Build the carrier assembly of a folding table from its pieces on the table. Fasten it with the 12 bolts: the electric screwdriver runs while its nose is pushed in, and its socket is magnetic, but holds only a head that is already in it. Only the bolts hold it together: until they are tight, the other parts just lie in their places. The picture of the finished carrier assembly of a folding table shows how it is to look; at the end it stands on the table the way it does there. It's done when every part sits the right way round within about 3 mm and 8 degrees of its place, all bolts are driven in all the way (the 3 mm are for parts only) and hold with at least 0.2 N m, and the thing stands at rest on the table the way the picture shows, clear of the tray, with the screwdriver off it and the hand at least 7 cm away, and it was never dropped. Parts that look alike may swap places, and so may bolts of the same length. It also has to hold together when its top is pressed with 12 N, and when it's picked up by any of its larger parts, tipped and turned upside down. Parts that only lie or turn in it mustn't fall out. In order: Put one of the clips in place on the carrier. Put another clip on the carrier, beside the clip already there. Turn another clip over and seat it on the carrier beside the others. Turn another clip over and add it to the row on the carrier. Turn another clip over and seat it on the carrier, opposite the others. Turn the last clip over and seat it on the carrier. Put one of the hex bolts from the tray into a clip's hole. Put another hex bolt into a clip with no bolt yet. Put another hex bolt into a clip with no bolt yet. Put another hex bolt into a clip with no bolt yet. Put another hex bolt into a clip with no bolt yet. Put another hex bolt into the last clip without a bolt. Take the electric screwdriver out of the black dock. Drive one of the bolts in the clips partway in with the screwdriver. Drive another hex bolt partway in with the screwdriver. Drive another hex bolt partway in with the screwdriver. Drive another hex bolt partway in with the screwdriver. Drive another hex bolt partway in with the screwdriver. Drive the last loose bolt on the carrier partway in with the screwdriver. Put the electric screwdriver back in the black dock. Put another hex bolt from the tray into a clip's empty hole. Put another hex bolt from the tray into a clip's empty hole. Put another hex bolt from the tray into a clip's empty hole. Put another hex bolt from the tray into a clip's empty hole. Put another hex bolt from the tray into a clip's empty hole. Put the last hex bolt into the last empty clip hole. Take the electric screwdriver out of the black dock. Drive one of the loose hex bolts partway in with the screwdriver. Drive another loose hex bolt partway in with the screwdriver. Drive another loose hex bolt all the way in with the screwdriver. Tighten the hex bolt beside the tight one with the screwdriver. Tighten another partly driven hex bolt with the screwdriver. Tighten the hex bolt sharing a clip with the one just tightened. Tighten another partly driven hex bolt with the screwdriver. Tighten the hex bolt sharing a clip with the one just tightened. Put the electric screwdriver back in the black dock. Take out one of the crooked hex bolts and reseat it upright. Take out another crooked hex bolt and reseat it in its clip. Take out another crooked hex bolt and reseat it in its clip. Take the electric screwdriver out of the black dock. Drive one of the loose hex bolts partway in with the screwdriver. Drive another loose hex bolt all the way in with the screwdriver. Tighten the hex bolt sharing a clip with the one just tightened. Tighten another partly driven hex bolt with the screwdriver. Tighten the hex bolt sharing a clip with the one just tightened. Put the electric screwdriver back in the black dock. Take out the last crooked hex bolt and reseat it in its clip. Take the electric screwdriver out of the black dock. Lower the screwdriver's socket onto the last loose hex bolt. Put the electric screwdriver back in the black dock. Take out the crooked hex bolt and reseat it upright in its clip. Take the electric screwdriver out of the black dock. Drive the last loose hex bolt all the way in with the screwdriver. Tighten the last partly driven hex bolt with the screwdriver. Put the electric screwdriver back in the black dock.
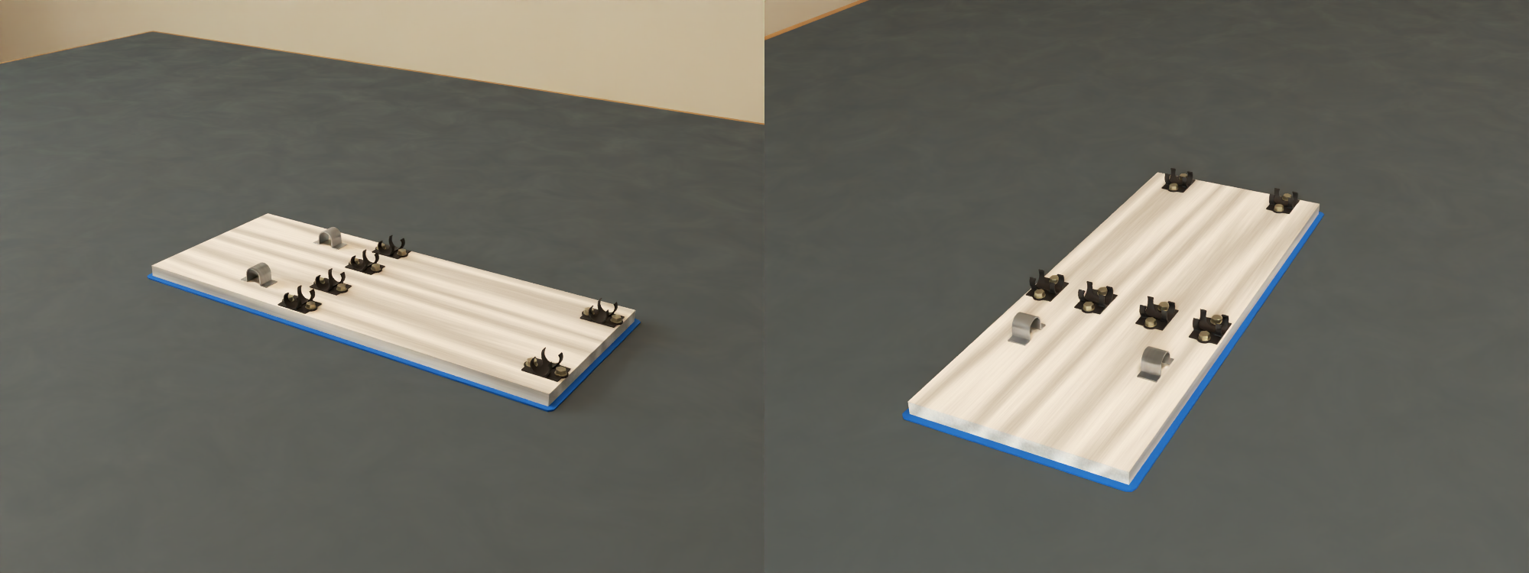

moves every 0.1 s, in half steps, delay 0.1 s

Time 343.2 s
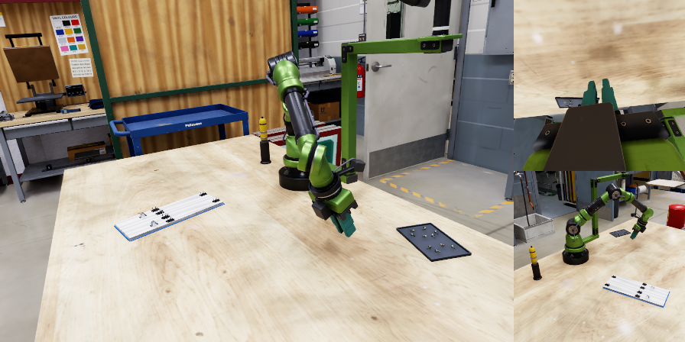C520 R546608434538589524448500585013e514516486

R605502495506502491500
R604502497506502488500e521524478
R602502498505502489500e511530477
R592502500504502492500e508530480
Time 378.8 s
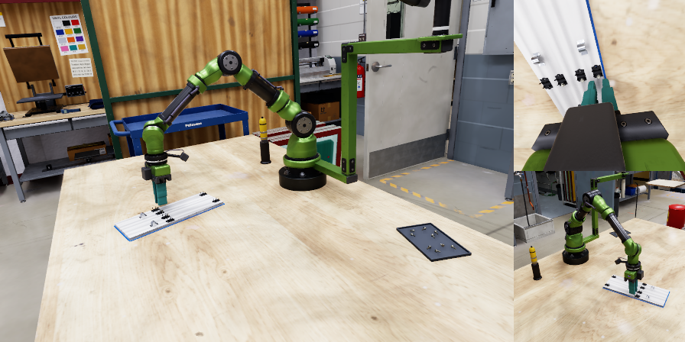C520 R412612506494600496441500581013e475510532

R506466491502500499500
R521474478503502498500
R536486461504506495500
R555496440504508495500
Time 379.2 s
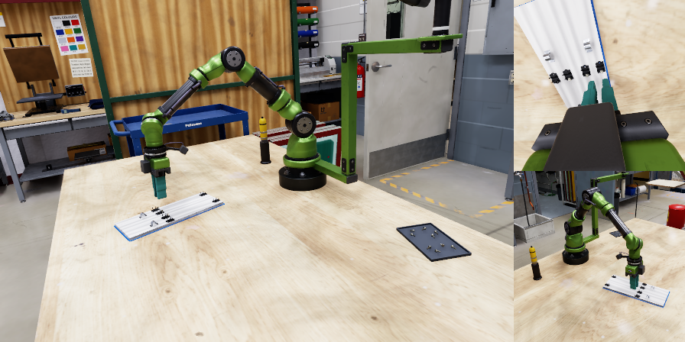C520 R415606502495600497442499581013e479508530

R568502426504510492500
R573504420506510491500
R575504419506512491500
R576502418506512491500
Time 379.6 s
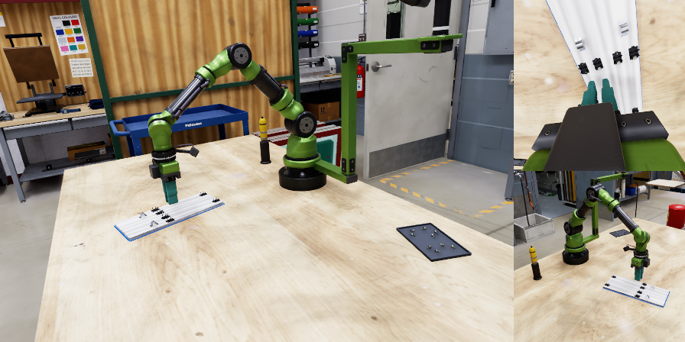C520 R429606487501600501448499585013e484506521

R577500419505512489500
R577500422505510489500
R578502424503510490500
R580502427503512490500
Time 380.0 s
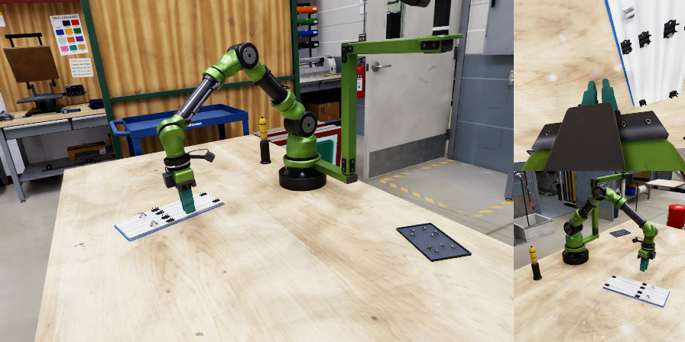C520 R446606470508600505455499589013e488507512

R583502430505512489500
R584502435505510489500
R585502436503510490500
R587502440502512489500
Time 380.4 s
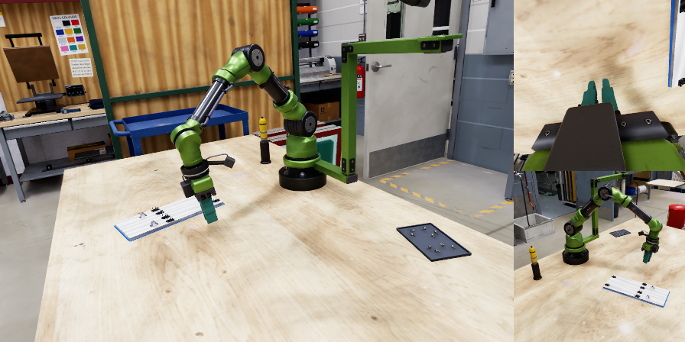C520 R463606455516599507463499593013e493509505

R588502444502512489500
R589502448503512490500
R591502452503512490500
R593502455502510489500
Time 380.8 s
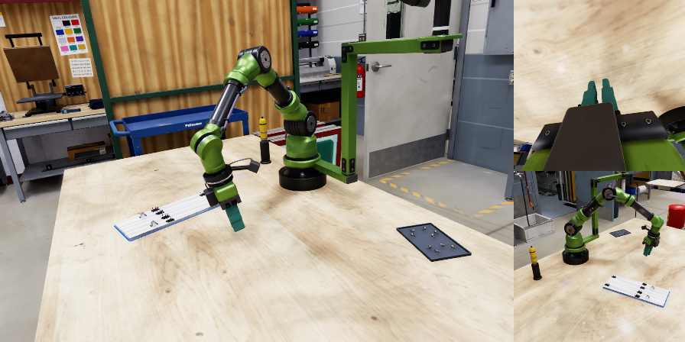C520 R482607443523597508472499596013e498511499

R594502456502510489500
R596500458502512489500
R598500461502512489500
R600502467502512489500
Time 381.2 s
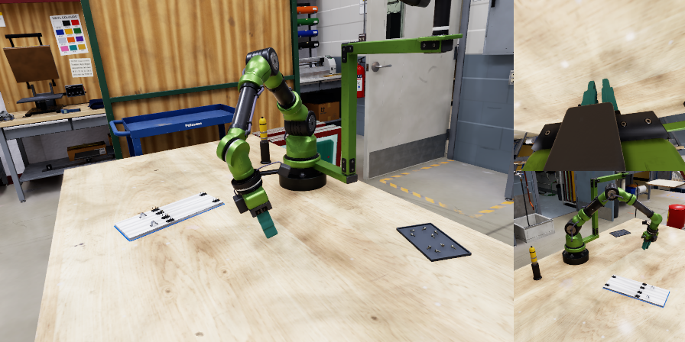C520 R503607434532595507480499598013e503512494

R602504471502512489500
R602504473500510490500
R604502477499510488500
R606500480501512487500
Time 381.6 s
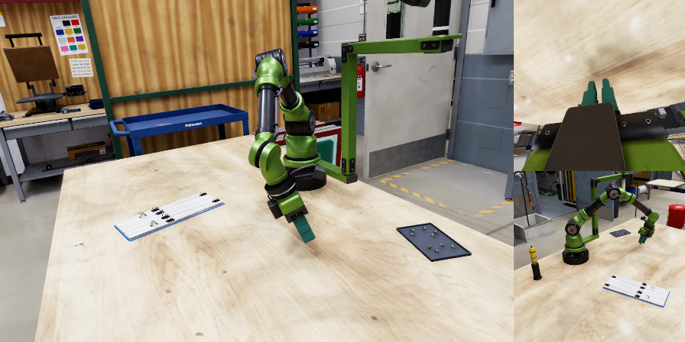C520 R525608428539592505488500599013e509513490

R608500481502512489500
R610500485500512490500
R609502488499512488500
R609500488499510488500e526506488
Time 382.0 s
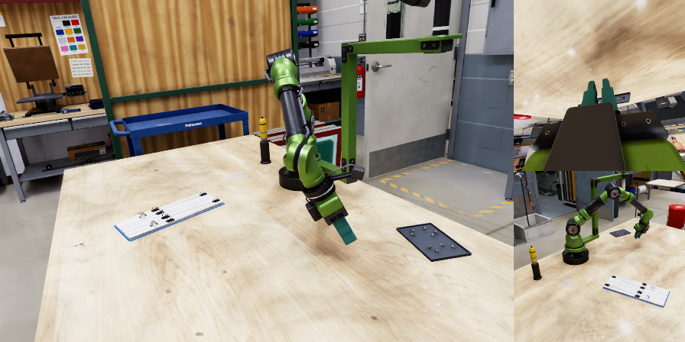C520 R548608425547588502496499600013e516514487

R609500487499510488500
R608500489499512488500
R600502492499512491500e519512486
R584502493500508493500
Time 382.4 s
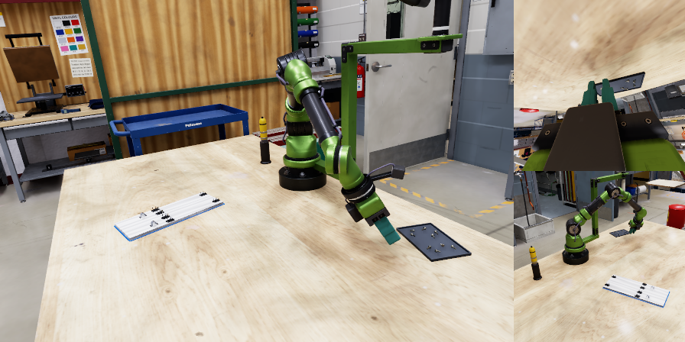C520 R571608422554584498505499600013e522516484

R563504494498506494500e501516487
R538512497
R516518501499502498500
R504516499
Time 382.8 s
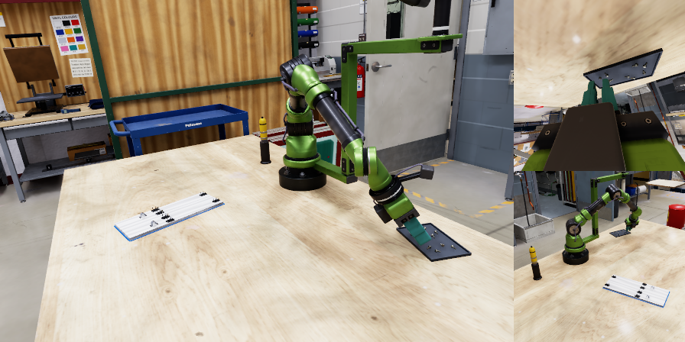C520 R583610421557582495508500600013e523519482

R500512500
hold
hold
hold
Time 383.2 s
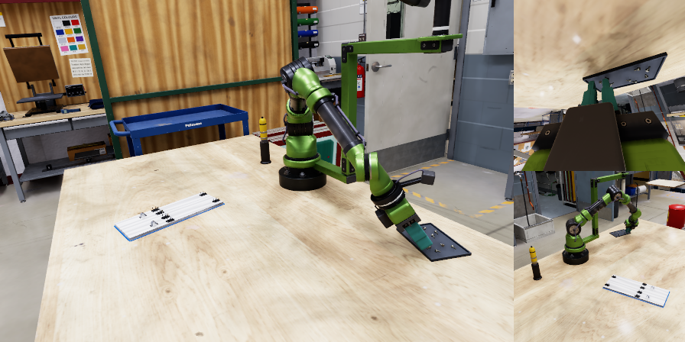C520 R583612421557582495509500600013e523520481

hold
hold
hold
hold
hold
hold
hold
R500502500
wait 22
R502500499
R504500499
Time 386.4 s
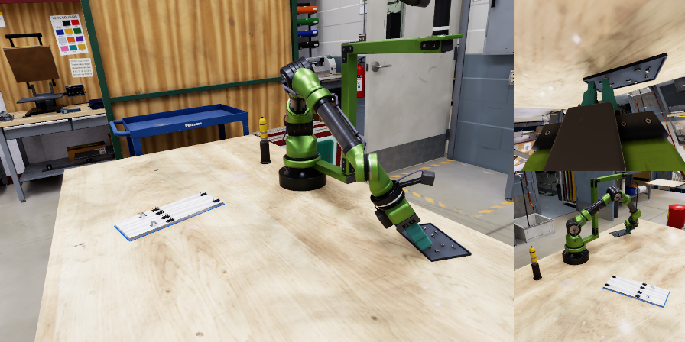C520 R583612421557582495509500600013e523520481

R514502499
R524504500
R530504498
R534504495
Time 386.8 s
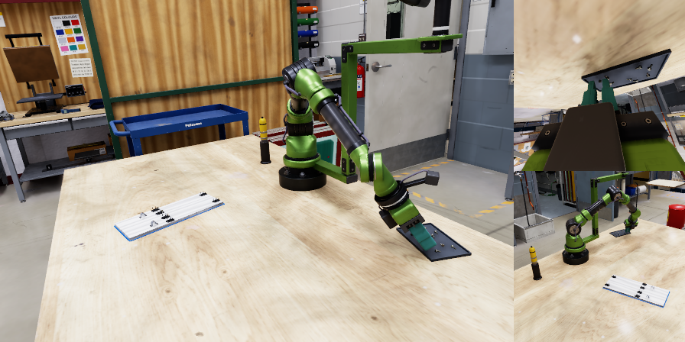C520 R587613421557582495508500600013e525521480

R530504498
R522504499
R512504499
R504506499
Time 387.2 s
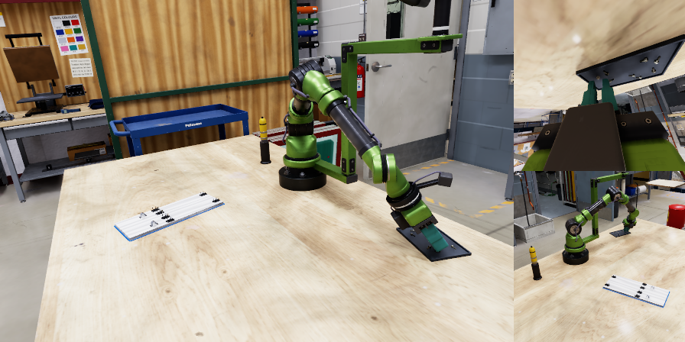C520 R593614421557582495509500600013e528522479

R503508500
R502510499
R500508500
hold
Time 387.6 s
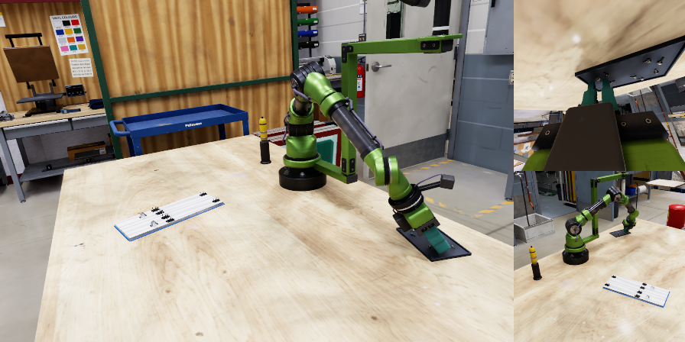C520 R593616420557582495509500600013e529524478

hold
hold
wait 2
Re517494503
hold
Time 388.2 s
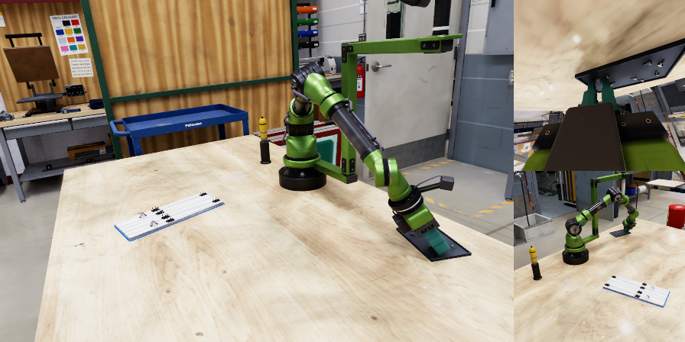C520 R593616421557582495509500600013e530523479

hold
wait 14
R500500500500500500496
hold
R500500500500500500496
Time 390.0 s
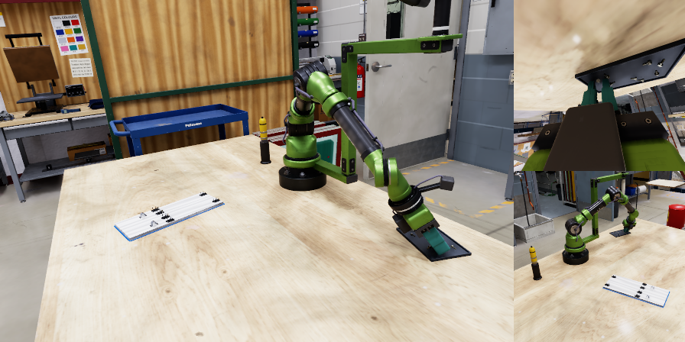C520 R593616421557582495509500600013e531523479

R500500500500500500496
R500500500500500500497
hold
hold
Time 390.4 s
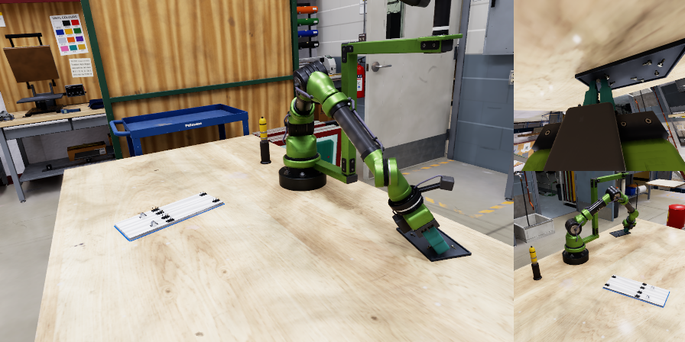C520 R593616421557582495509500600007e531523479

hold
hold
R500500500500500500497
hold
hold
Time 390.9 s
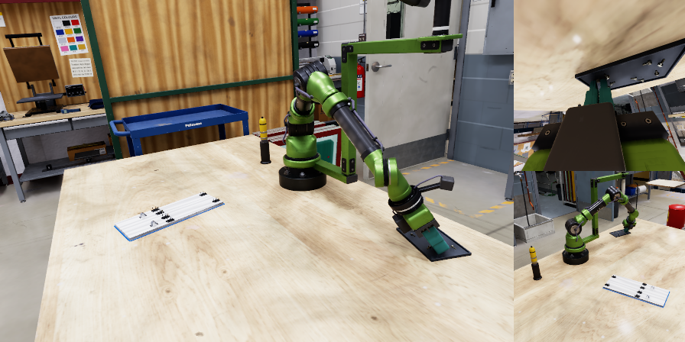C520 R593616421557582495509500600006e531523479

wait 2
R500498500
R500496500
R500490500e491498501
R500486500
R502486499502498499500
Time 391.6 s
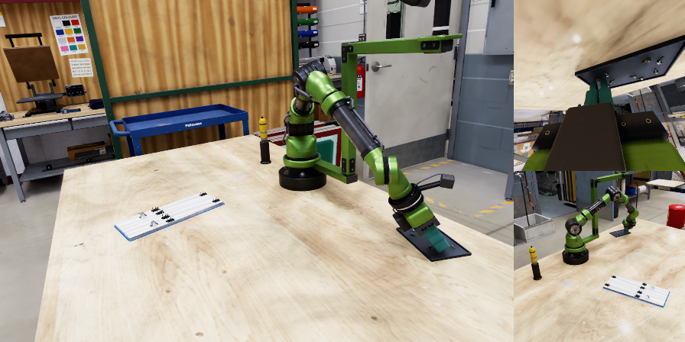C520 R593614421557582495509500600006e529522479

R506492498502496499500e492506496
R508496497500492500500
R509498496500490500500
R510500497500490500500e496516491
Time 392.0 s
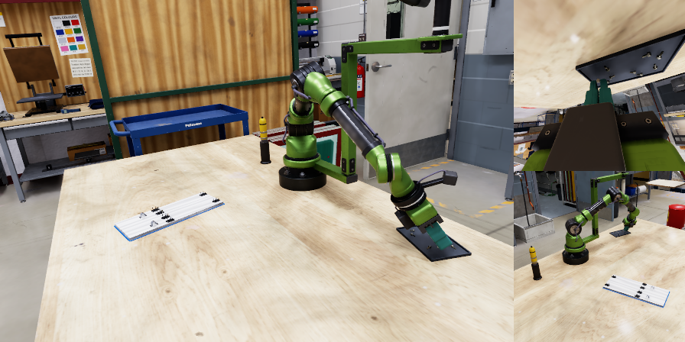C520 R594613420557582498503500600006e529524478

R504504499
R502508499
R500510500e491510494
R500510500
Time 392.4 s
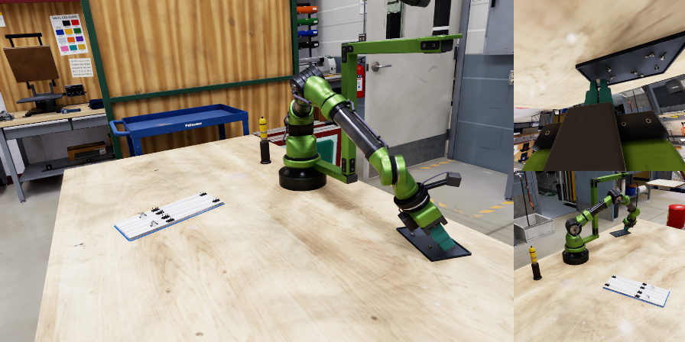C520 R595614420557582500501500600006e528526477

R500510500
R501508502e489510495
R500504500
R499502498
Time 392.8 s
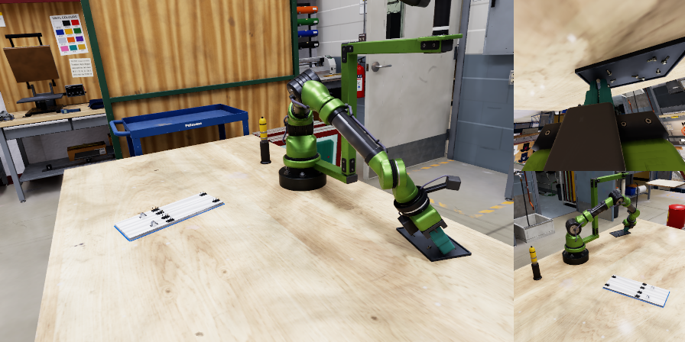C520 R595616420557582500501500600006e526528476

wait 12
R500500500500500500508
hold
hold
hold
hold
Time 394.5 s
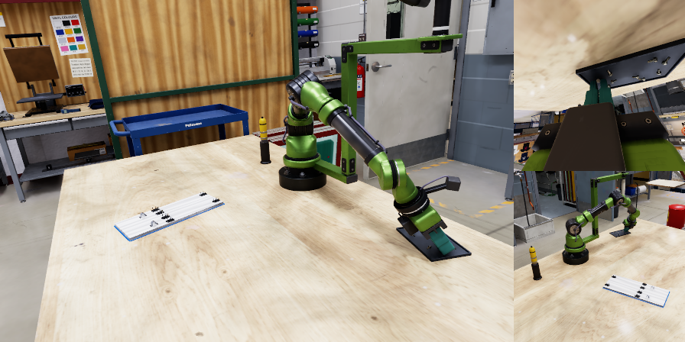C520 R595616420557582500501500600014e526528476

hold
hold
R500500500500500497500
R500500500501500494500
R500500500499500488500
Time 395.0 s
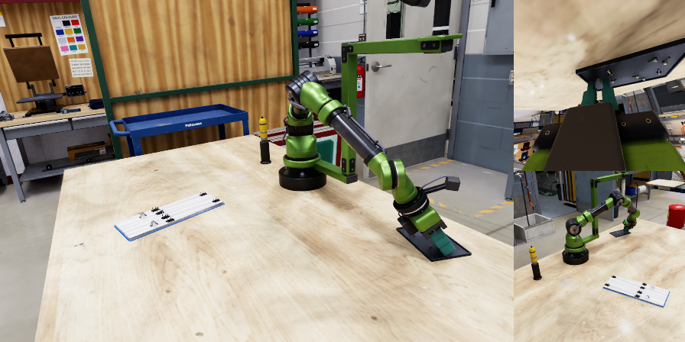C520 R595616420559581500501499600014e525529475

R498498501498500480500
R498498501499500471500
R498498501500500466500
R498498501500498463500
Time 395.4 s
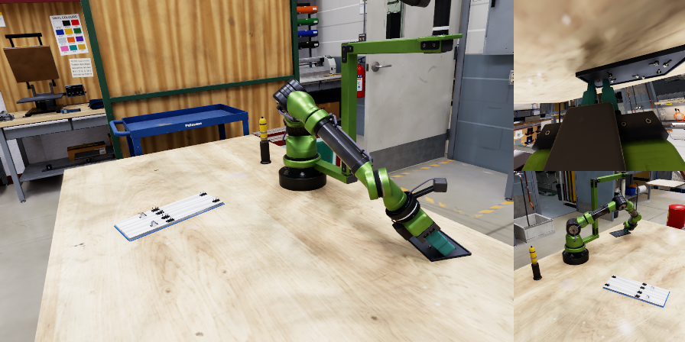C520 R595615420573568499501500600014e514535474

R497496500500498463500
R497496500500500463500
R496498501500500463500
R497498500499500468500
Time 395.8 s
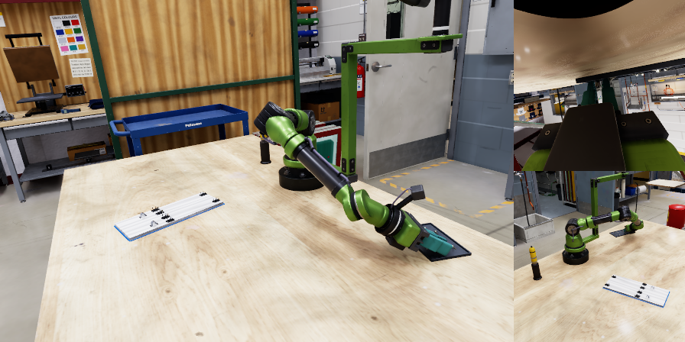C520 R594615420589546499501500600014e501550473

R497498500500500476500
R500500500501500484500
R500500500501500492500
R500500500
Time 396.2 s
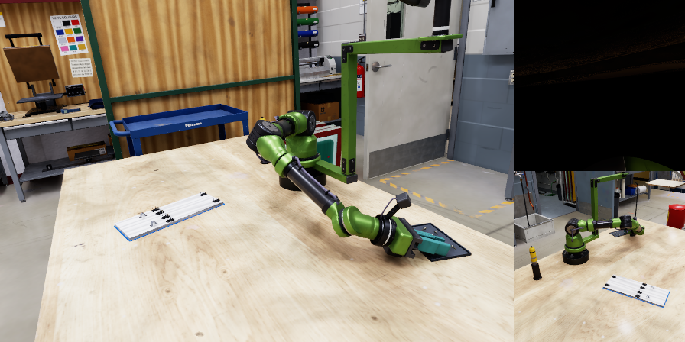C520 R594614420594534500501500600014e498558474

hold
hold
hold
Re527464493
hold
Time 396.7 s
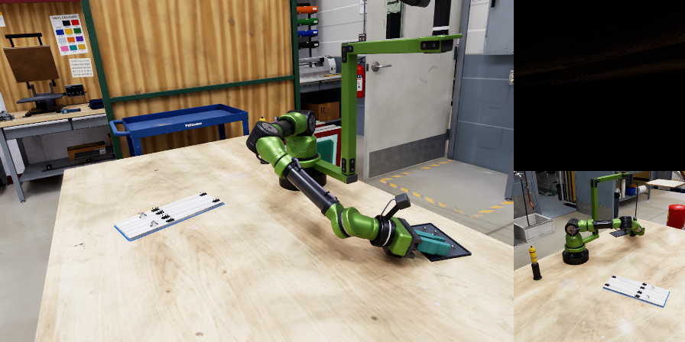C520 R594615420594534500500499600014e499555473

hold
hold
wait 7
R500500500499500498486
hold
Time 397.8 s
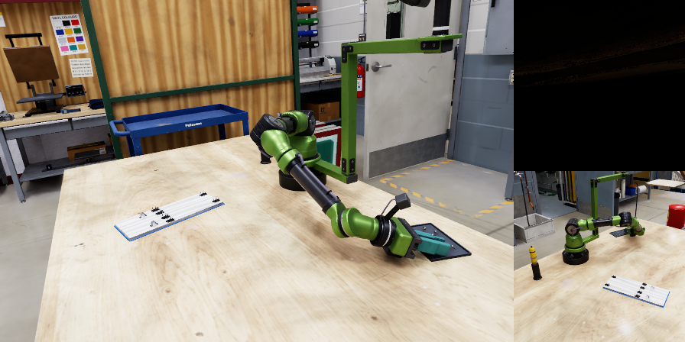C520 R594614420594534500501500600014e501554473

hold
hold
hold
hold
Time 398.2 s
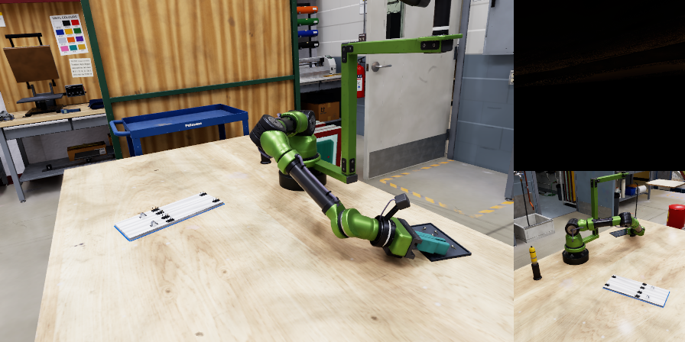C520 R594614420594533499501500600006e500554473

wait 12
R500498500
R500492500
R500482500
R498472501501500502500
R488468501500498503500
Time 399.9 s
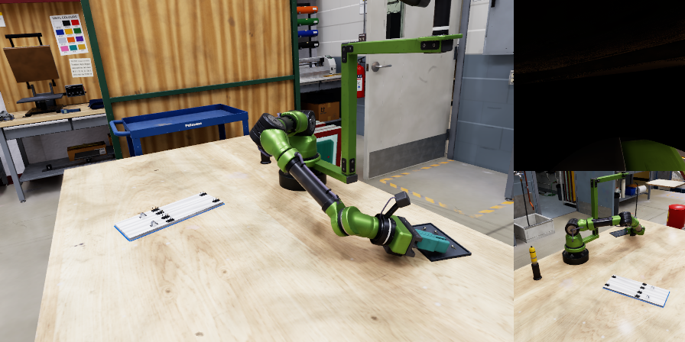C520 R594612420594533499501500600006e500551474

R470476499499496506500
R449486498500494510500
R426494497501492514500
R406498496500490520500
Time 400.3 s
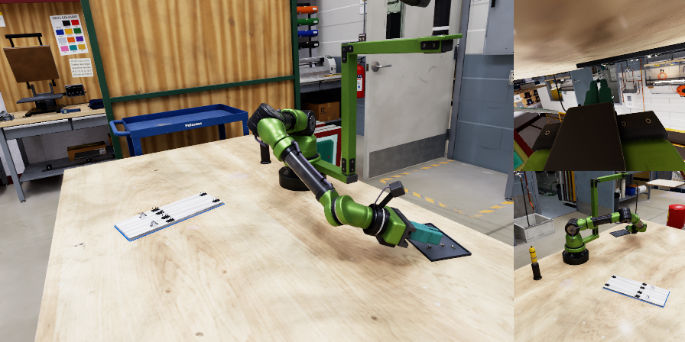C520 R586607420592539502497500600006e498544476

R396498499501488522500
R394498500499488523500
R394500500498488521500
R394500503498488521500
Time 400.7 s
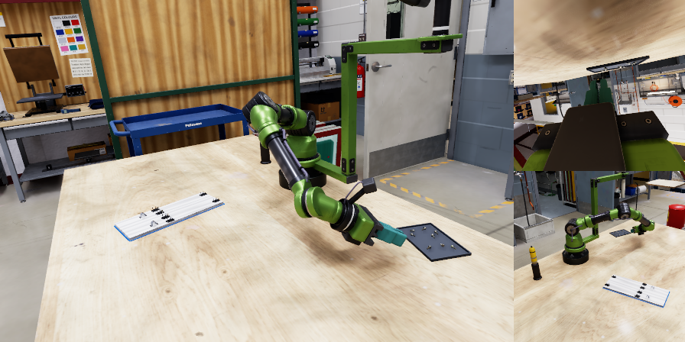C520 R564607419585553509490500599006e496538480

R394500507496488522500
R395500509496488522500
R398498509495488521500
R398498512495488521500
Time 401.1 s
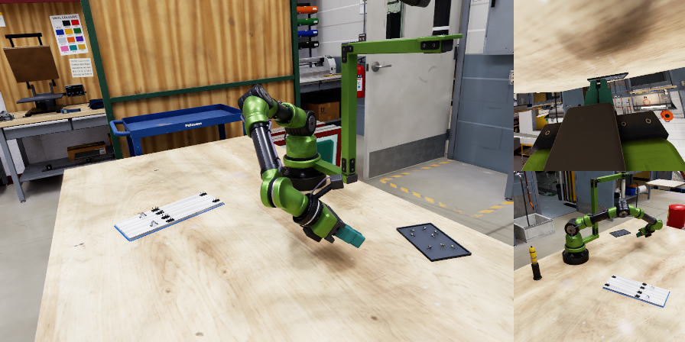C520 R541607421574566514481500598006e493534483

R400498515495488521500
R402500519496488522500
R402502521496488522500
R404502525494488522500
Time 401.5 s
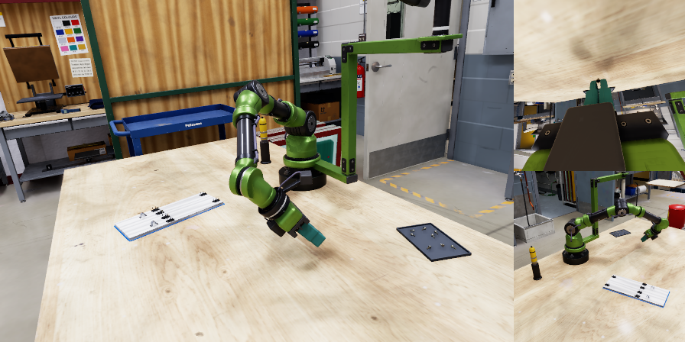C520 R519607424562577517473500596006e491531486

R407502528492488520500e480484524
R406500531492488520500
R407500535492488520500
R408500540492488520500
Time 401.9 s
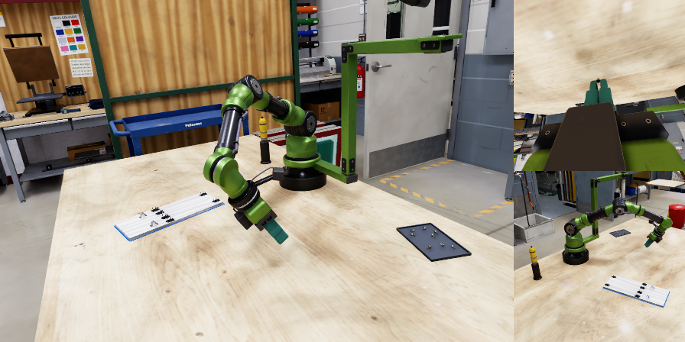C520 R499607431548586518464501593006e487527492

R409502541492488520500
R410502543492488520500
R411500547491488521500
R411500552491488521500
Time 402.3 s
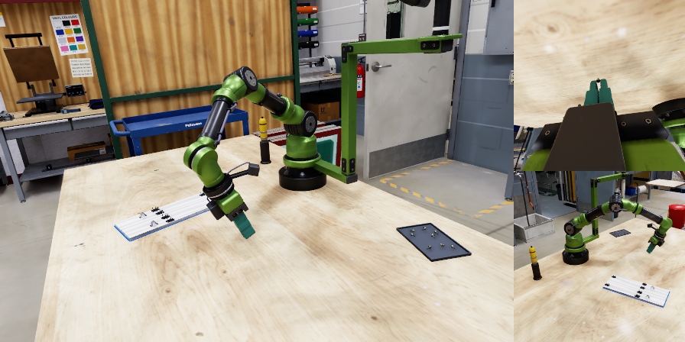C520 R480607440533593516456500590006e484521499

R414502552491488519500
R413502553491488519500
R414502555490488520500e484476549
R418500557488490518500
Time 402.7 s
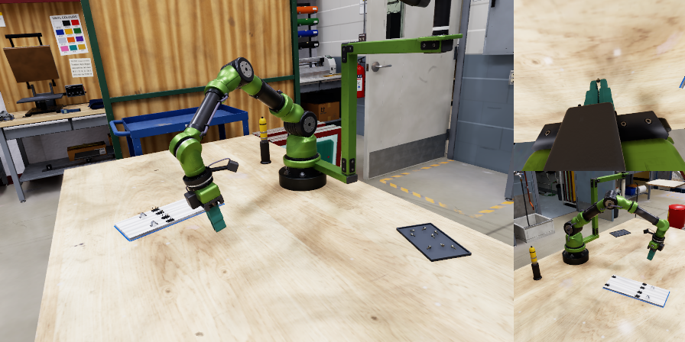C520 R461607451518598511448500586006e481516509

R419500559488490518500
R419500561488488518500
R420500563488488518500
R426498561489490515500
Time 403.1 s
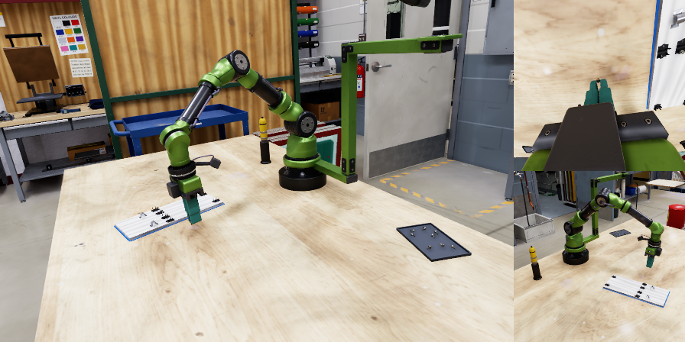C520 R443607464504600503441500581006e479511519

R438498550489492513500
R453502537493494510500
R474512522495496506500
R488518511
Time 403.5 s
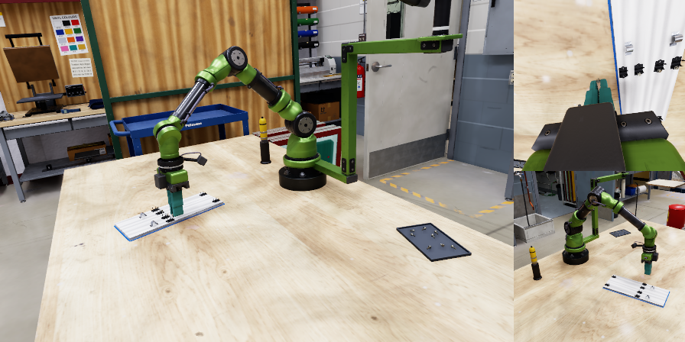C520 R431608474495600496437500577006e478510526

R497516502
R500512500501500502500
hold
hold
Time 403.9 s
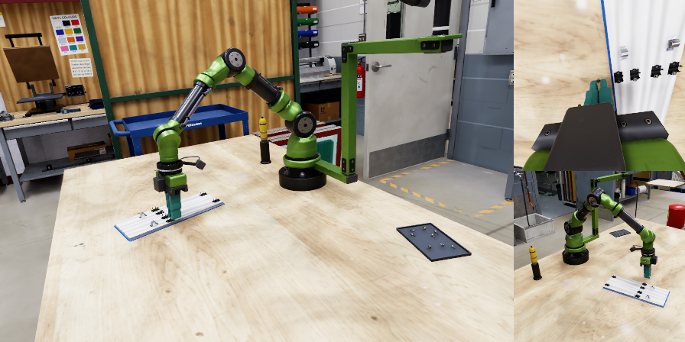C520 R430611474494600495436500577006e477511526

R500500500
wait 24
R500500503
R499500506
R496502515
R494502526
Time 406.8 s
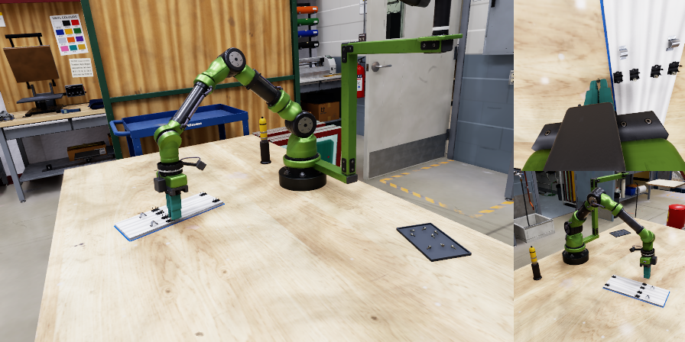C520 R430611475494600495436500577006e477510526

R493502535
R494504539
R495504534500502500500
R494502526
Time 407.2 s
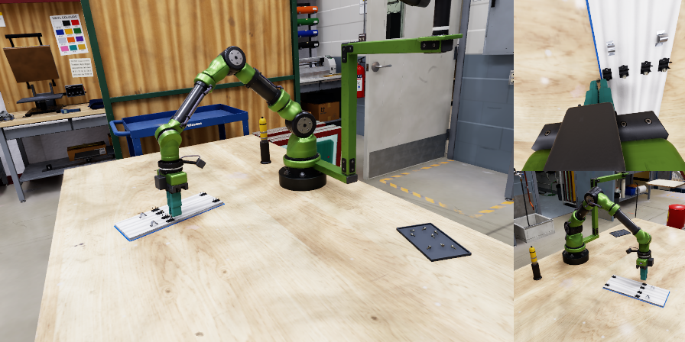C520 R429612483494600495437500577006e477509531

R496504515
R499506506
R501510502
R500512500
